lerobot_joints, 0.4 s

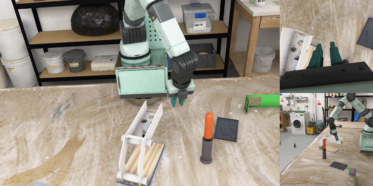R joints -13 39 16 106 -7 57 20, 356 153 960, -34 -9 -94, -21 98 -1, 22. Camera 1247 88 1579, -84 -8 -54, -4 100 -8
{"j1.pos": -12.9, "j2.pos": 38.8, "j3.pos": 16.4, "j4.pos": 105.6, "j5.pos": -6.7, "j6.pos": 57.2, "j7.pos": 20.3, "grip.pos": 24}

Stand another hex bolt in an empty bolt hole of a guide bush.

{"j1.pos": -21.0, "j2.pos": 47.6, "j3.pos": 19.0, "j4.pos": 96.8, "j5.pos": -17.6, "j6.pos": 67.2, "j7.pos": 8.5, "grip.pos": 24}
